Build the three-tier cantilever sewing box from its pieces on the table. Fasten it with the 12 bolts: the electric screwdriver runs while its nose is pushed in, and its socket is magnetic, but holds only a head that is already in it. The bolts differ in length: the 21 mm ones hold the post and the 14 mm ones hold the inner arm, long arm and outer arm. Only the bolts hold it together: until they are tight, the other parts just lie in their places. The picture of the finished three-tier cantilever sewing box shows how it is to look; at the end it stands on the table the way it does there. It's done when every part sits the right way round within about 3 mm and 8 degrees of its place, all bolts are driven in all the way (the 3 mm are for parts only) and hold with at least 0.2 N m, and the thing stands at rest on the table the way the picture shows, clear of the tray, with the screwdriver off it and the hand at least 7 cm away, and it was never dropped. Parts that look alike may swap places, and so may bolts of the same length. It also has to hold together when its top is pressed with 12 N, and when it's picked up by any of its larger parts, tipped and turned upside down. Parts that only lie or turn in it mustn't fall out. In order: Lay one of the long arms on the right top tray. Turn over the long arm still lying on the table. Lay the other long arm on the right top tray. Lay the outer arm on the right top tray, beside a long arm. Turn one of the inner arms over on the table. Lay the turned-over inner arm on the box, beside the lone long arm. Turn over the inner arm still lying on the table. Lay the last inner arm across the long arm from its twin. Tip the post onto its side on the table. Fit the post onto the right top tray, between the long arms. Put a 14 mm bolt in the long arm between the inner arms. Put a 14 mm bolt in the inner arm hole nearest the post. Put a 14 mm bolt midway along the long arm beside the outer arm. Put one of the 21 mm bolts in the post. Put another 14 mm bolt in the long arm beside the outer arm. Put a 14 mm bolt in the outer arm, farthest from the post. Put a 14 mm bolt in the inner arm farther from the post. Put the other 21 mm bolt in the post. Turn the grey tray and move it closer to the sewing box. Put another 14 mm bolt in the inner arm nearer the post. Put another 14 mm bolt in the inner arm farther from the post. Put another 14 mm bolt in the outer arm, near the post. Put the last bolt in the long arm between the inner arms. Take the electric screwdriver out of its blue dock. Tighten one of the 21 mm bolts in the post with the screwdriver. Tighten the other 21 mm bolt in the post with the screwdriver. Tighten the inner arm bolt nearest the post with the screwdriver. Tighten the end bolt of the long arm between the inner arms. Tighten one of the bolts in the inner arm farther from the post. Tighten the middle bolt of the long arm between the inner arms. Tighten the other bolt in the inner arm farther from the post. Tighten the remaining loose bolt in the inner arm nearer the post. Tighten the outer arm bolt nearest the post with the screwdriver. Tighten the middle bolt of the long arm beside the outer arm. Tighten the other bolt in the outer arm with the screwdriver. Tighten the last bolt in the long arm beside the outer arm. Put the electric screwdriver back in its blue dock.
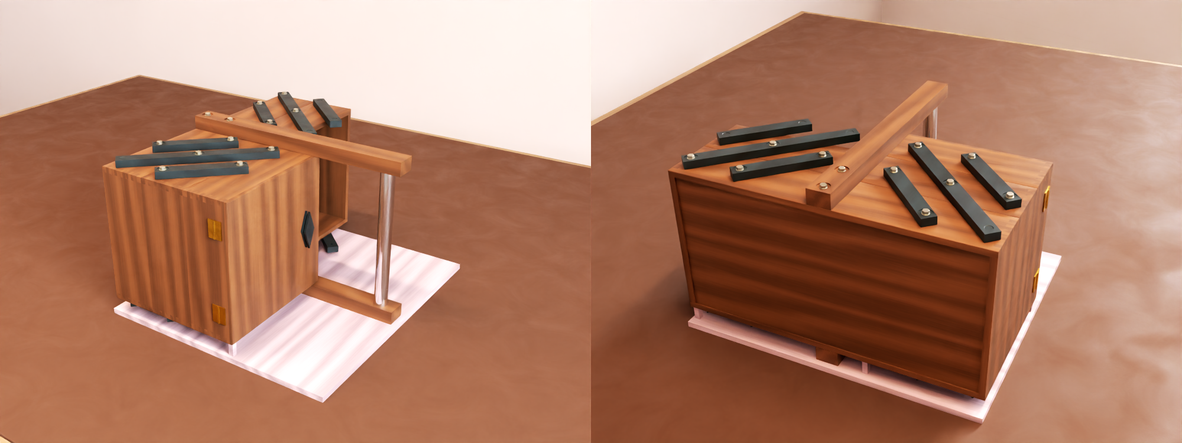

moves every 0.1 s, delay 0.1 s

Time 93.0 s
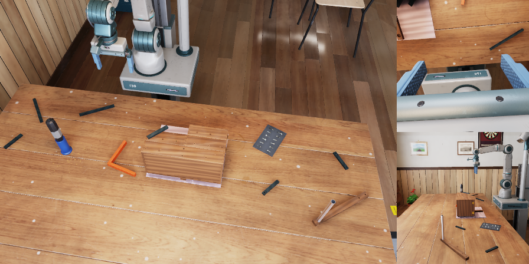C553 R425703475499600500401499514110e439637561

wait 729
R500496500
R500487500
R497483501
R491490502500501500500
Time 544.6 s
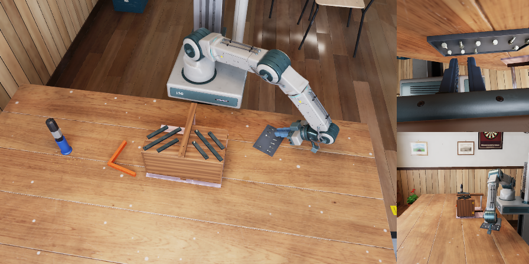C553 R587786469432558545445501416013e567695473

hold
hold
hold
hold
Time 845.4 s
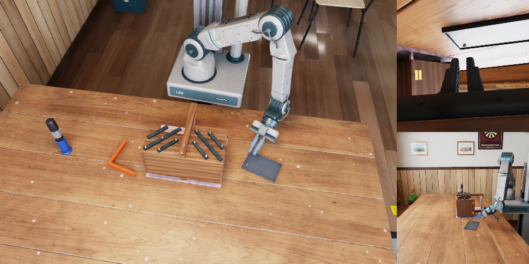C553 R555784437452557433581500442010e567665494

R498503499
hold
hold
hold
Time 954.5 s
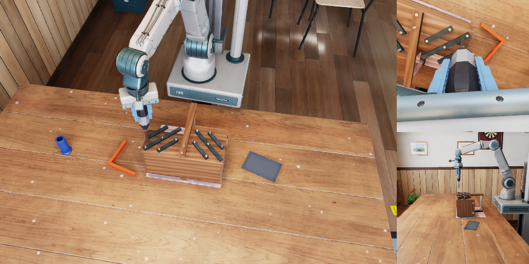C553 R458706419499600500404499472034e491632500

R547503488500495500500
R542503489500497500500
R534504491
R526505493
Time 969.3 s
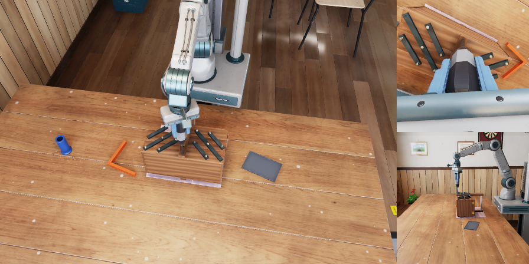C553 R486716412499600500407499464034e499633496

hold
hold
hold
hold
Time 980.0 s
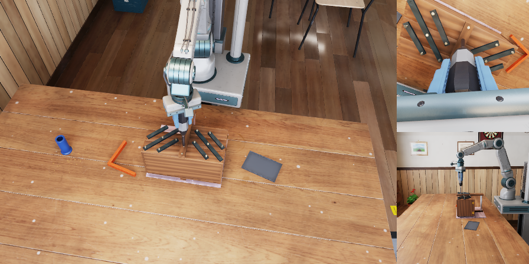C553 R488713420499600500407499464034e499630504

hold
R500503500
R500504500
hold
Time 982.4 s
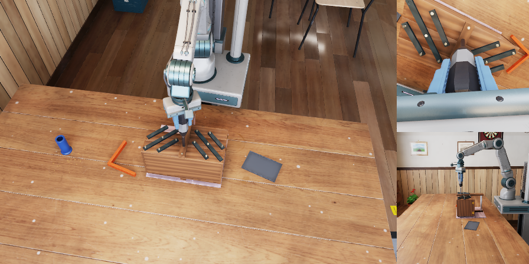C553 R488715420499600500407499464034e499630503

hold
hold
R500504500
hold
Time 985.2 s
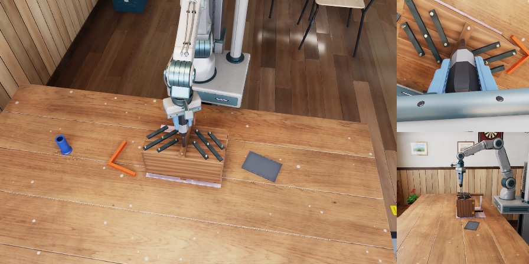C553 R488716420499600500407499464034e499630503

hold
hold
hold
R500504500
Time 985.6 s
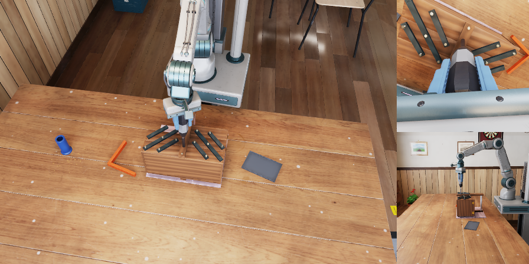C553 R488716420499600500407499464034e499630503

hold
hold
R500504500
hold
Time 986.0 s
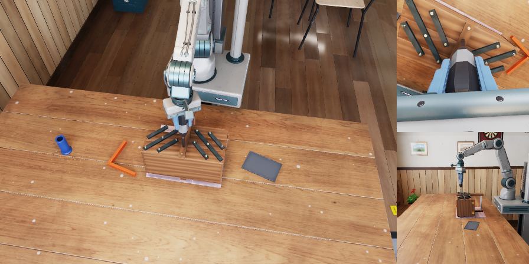C553 R488716420499600500407499463034e499630503

hold
hold
hold
hold
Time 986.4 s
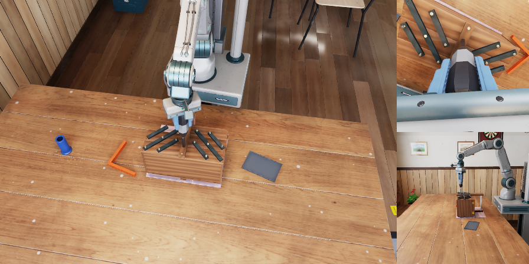C553 R488716420499600500407499464034e499630503

hold
hold
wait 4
R501503500
R501497500
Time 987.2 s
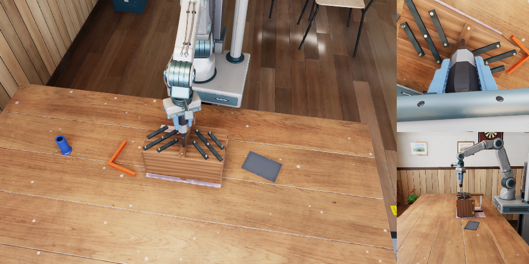C553 R488716420499600500407499464034e499630503

R502490500
R509486502
R517484505
R522490507
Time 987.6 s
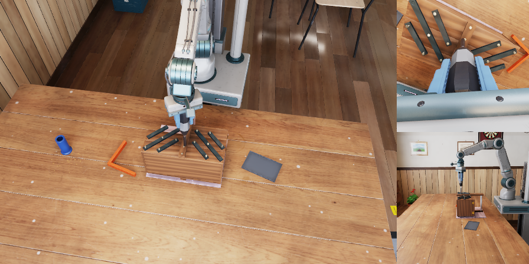C553 R490712420499600500407499464034e499630504

R522499507
R518504505
R511506504
R505504502
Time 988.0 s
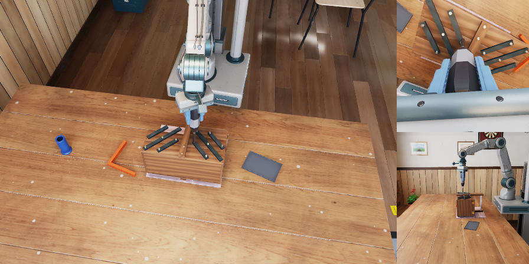C553 R498712423499600500407499465034e501629507

hold
hold
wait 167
R499500504
R497501508
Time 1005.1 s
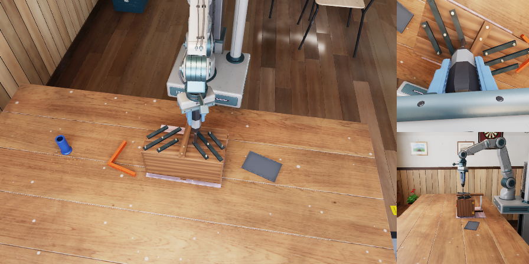C553 R498713423499600500407499464034e501629507

R497502508
R498502505
R500502501
R500501500
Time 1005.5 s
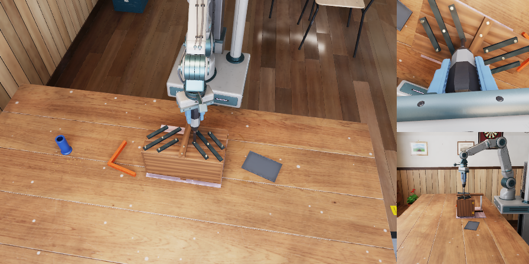C553 R498715426499600500407499465034e501628509

R500500500
R500501501
hold
R500500500
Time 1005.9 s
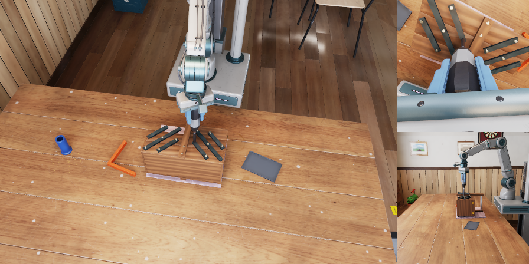C553 R498715426499600500407499465034e501628509

hold
hold
hold
hold
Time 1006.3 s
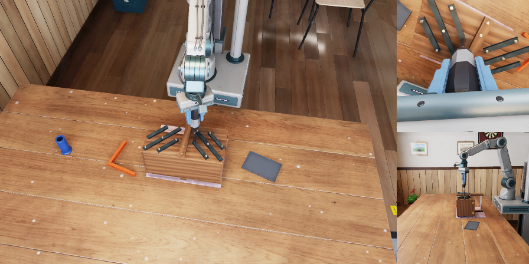C553 R498715426499600500407499464034e501628509

hold
R500501500
hold
R500502500
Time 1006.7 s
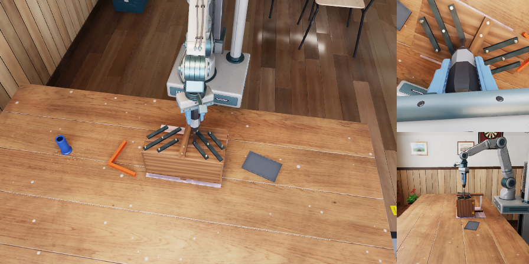C553 R498715426499600500407499464034e501628509

R500503500
R500503500
R500503500
R500504500
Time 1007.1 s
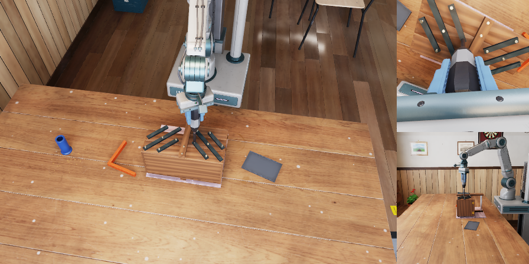C553 R498716426499600500407499464034e501628509

hold
R500504500
hold
hold
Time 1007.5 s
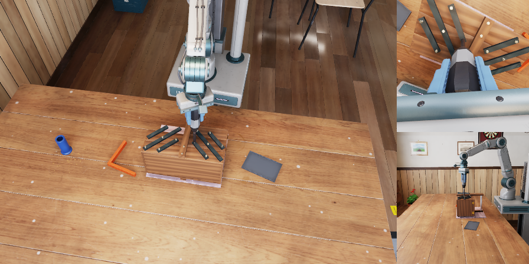C553 R498716426499600500407499464034e501628509

hold
hold
hold
R500503500
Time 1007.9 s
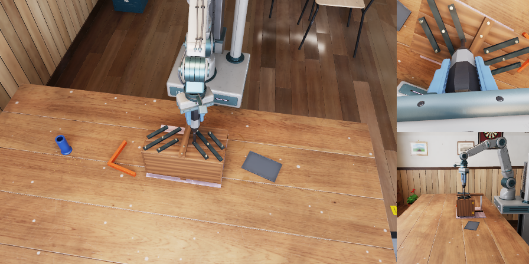C553 R498716426499600500407499464034e501628509

hold
R500504500
hold
hold
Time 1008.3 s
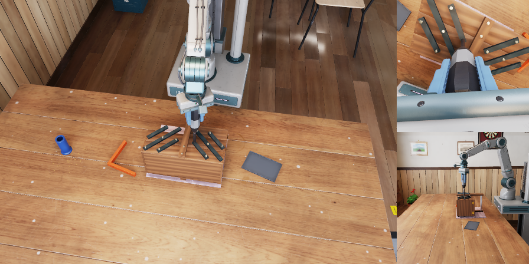C553 R498717426499600500407499464034e501628509

hold
hold
hold
hold
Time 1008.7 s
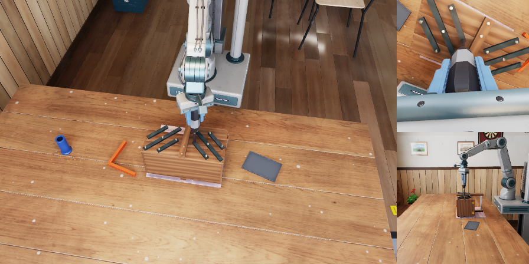C553 R498717426499600500407499464034e501628509

hold
R500504500
hold
hold
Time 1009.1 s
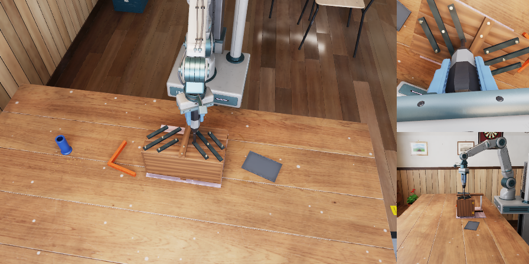C553 R498717426499600500407499464034e501628508

hold
hold
hold
hold
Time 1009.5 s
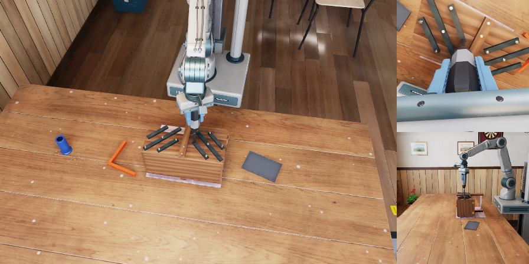C553 R497717426499600500407499464034e501628508

hold
hold
hold
hold
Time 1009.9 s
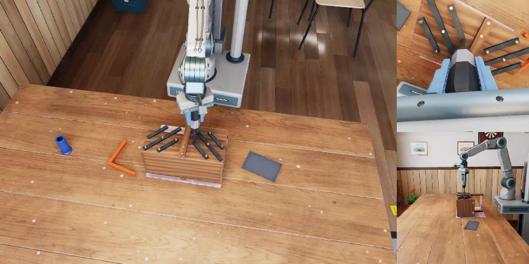C553 R498717426499600500407499464034e501628508

hold
R500504500
hold
hold
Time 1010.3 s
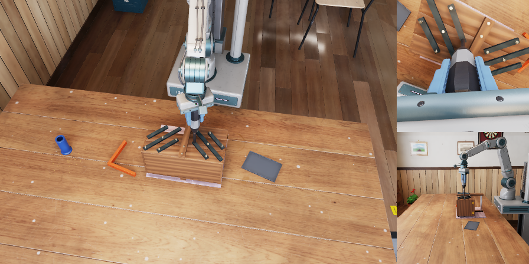C553 R498717426499600500407499464034e501628508

hold
hold
hold
hold
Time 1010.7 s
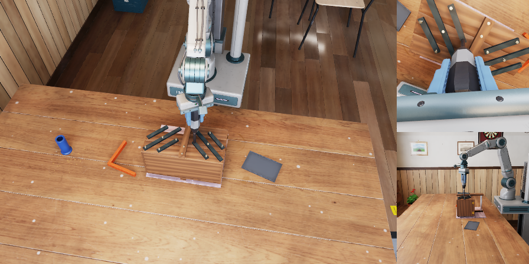C553 R498717426499600500407499464034e501628508

hold
R500504500
hold
hold
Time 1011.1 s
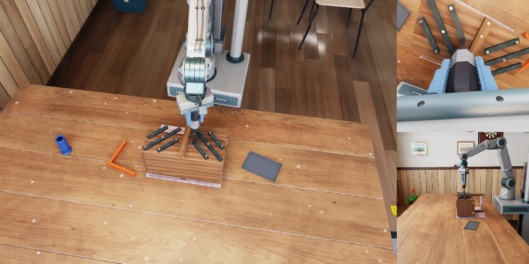C553 R498717426499600500407499464034e501628508

hold
hold
hold
hold
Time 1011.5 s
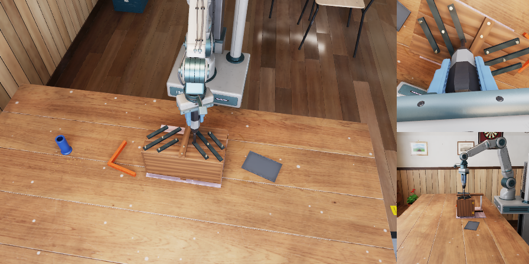C553 R497717426499600500407499464034e501628508

R500504500
hold
R500504500
R500505500
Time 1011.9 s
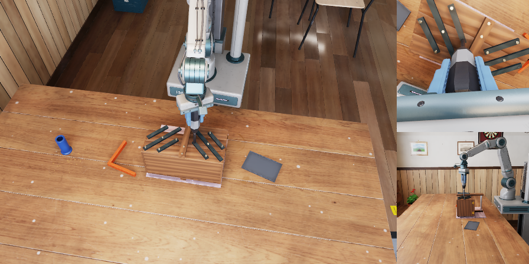C553 R497718426499600500407499464034e501628508

hold
R500504500
hold
hold
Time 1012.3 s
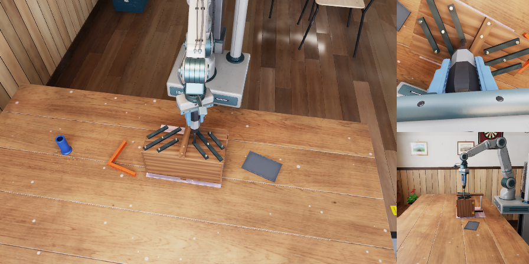C553 R497718426499600500407499464034e501628508

hold
hold
R500503500
R500496500
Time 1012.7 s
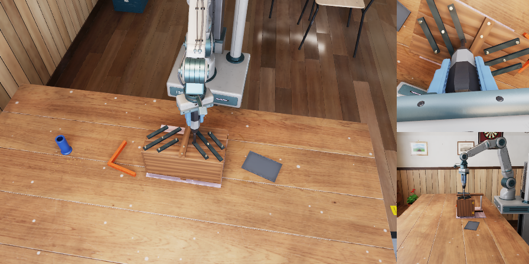C553 R497718426499600500407499464034e501628508

R500489501
R502486507
R504483515
R507489522
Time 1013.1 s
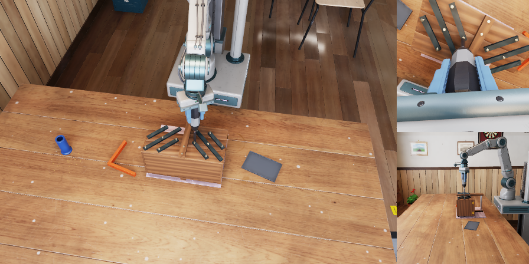C553 R498714427499600500407499464034e501628510

R507496523
R506501519
R504502513
hold
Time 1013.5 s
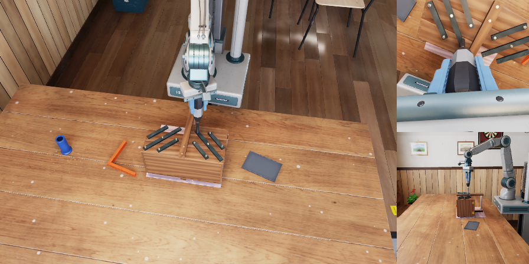C553 R500713436499600500407499464034e501626519

R500500502
hold
R500499501
hold
hold
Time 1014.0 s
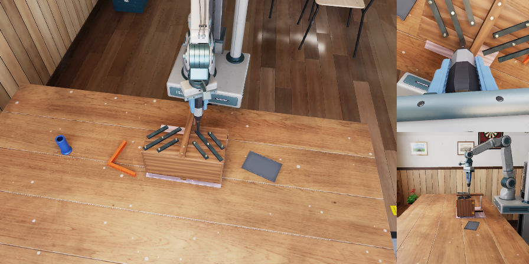C553 R501713437499600500407499465034e501625520

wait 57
R499500504
R497500508
R497501508
R499502505
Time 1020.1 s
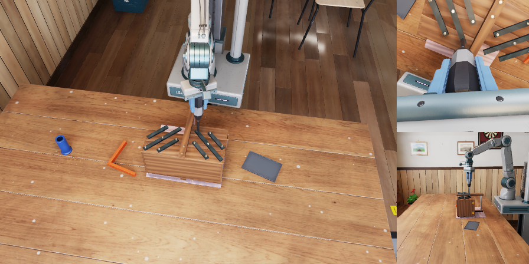C553 R500714438499600500407499464034e501625521

R500503502
hold
R499500500
R500501499
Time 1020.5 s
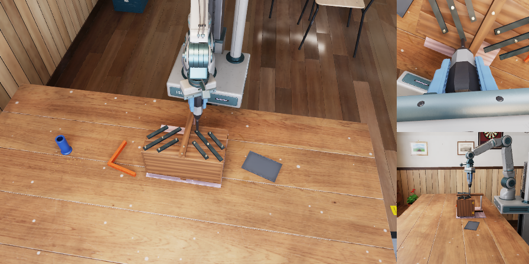C553 R500715439499600500407499464034e501625522

R500502499
hold
R500502500
hold
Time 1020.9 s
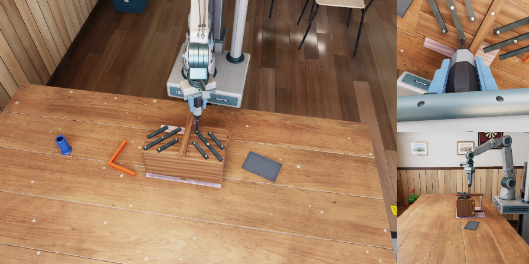C553 R500715439499600500407499464034e501625521

hold
hold
hold
hold
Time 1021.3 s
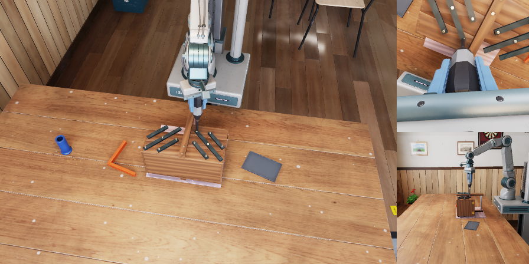C553 R500715439499600500407499464034e501625521

hold
hold
R500503500
hold
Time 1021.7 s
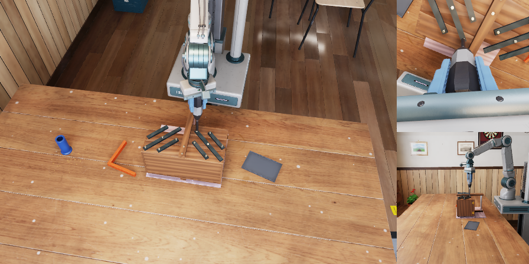C553 R500715439499600500407499464034e501625521

hold
hold
hold
hold
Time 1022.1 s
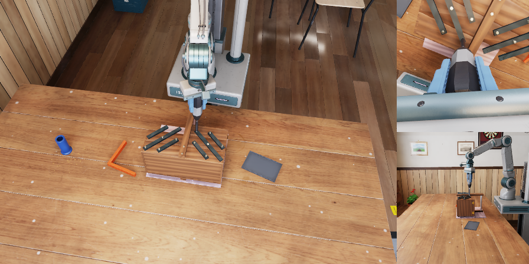C553 R500716439499600500407499464034e501625521

hold
hold
hold
R500502500
